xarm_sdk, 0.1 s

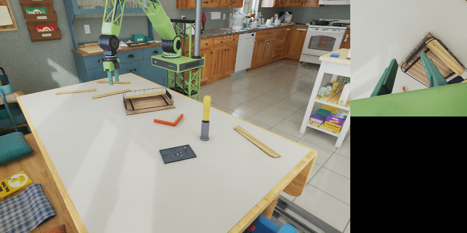R 731 227 170, 0 0 -100, -86 -52 0, 56. Base. Camera 1302 1437 600, -59 -66 -47, -74 67 -1
arm.set_servo_cartesian([731.1, 226.6, 170.4, -179.9, -0.3, -59.0])
arm.set_gripper_position(461)
base.move(0.0, 0.0, 0.0)

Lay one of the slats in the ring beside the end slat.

arm.set_servo_cartesian([731.2, 226.9, 170.4, -180.0, -0.3, -59.0])
base.move(1.7, 61.4, -6.2)
